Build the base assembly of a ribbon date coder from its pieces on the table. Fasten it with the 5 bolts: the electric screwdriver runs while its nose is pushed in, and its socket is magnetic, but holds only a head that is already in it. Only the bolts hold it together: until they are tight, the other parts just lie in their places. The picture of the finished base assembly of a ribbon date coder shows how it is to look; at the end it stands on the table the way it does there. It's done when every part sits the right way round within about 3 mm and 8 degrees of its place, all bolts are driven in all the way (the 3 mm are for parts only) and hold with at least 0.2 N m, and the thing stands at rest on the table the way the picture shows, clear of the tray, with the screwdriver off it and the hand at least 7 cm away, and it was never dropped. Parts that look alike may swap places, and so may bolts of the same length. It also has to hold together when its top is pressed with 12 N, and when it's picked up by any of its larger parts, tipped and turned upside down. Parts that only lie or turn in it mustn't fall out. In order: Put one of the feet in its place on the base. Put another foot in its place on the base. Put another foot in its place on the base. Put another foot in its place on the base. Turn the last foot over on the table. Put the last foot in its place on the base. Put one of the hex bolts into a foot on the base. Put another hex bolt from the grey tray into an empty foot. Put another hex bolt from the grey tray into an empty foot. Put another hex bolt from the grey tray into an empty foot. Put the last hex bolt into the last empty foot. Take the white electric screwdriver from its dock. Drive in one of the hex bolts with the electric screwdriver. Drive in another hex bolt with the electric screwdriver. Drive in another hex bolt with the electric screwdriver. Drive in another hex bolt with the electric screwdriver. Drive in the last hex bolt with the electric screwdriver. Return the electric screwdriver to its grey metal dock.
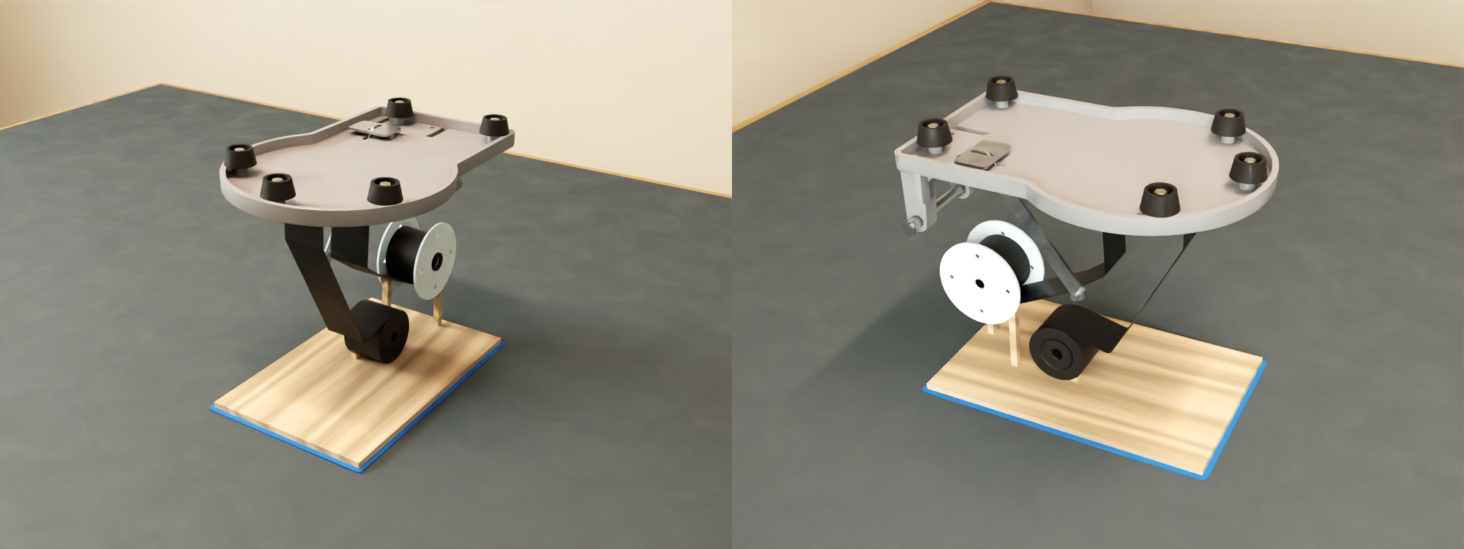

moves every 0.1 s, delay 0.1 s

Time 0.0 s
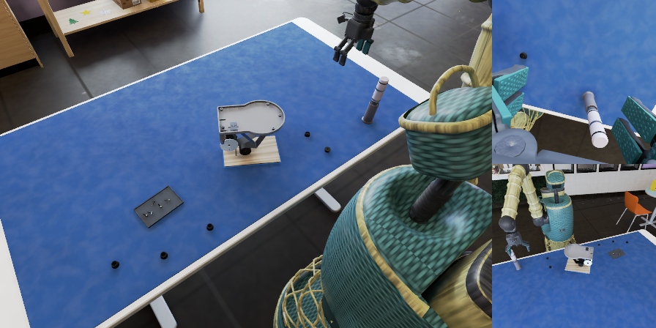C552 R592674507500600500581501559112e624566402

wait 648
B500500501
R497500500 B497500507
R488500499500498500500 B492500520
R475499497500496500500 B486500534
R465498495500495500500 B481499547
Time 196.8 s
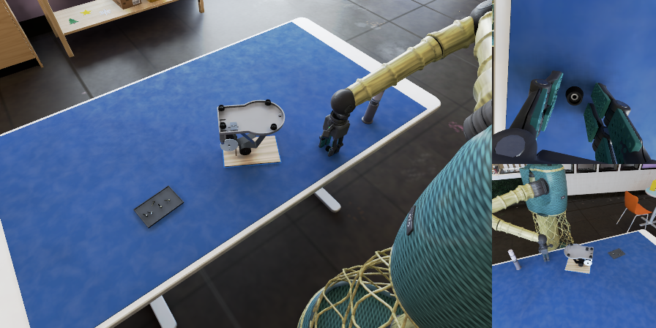C552 R579742455500600500446500584042e680625482

hold
R500500499500500500469
hold
hold
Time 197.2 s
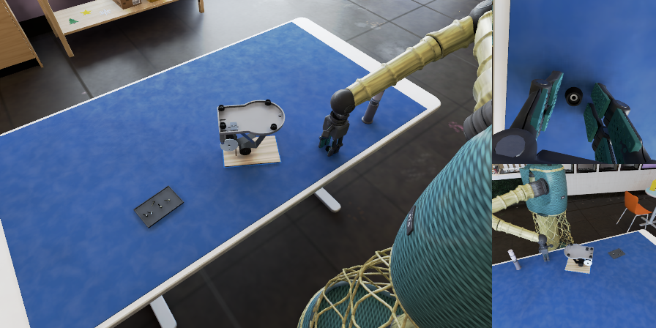C552 R579742455500600499446500584032e680624482

hold
R500500500
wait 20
R500499499
R500492500
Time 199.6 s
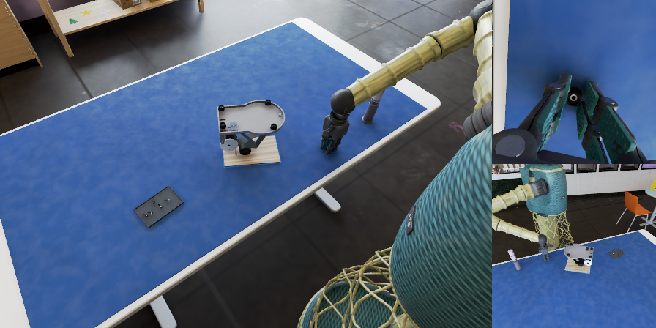C552 R579742455500600499446500584020e680624482

R499484500
R498472499
R496462498
R493454498500500499500
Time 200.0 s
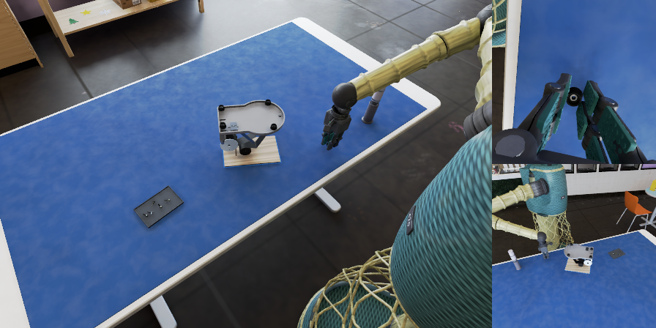C552 R578733455499600500446500584020e685626480

R488449500
R481449500
R474451499
R468456498
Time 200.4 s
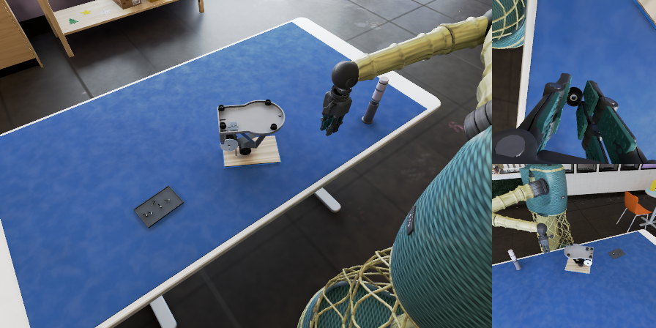C552 R572711455500600500446500584020e688627478

R463460498
R459465499
R455470499
R451475498
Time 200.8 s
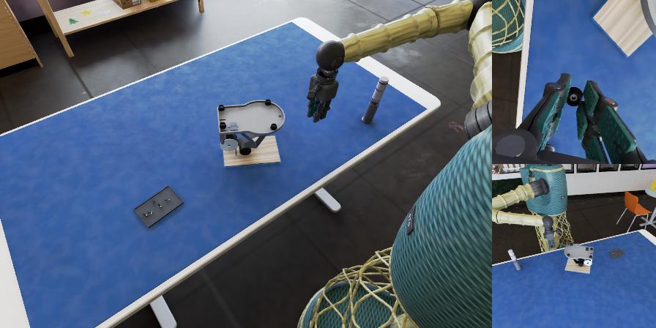C552 R558696455501600499446501584020e673619485

R448480497
R448486496
R450492497
R459501498
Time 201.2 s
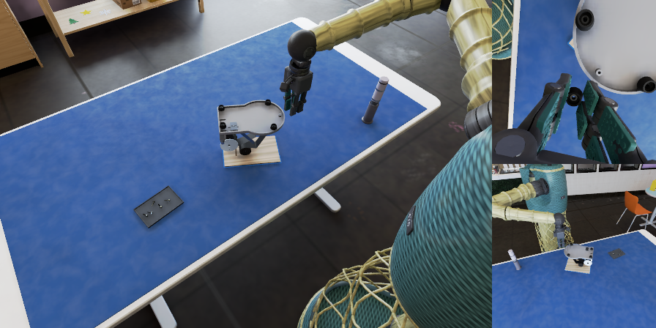C552 R534687454501600499446501584020e648606490

R470509498
R484511499e482500501
R494509499
R500506499
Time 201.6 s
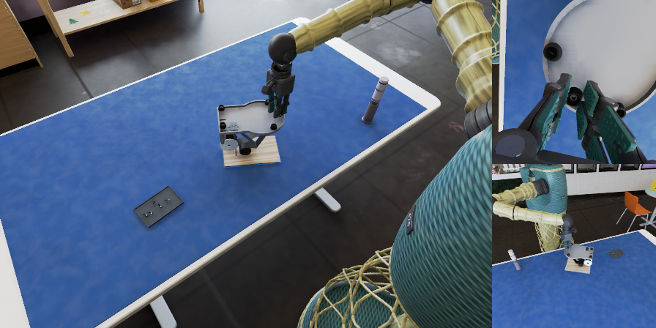C552 R522690453501600499446501584020e632601491

hold
hold
hold
hold
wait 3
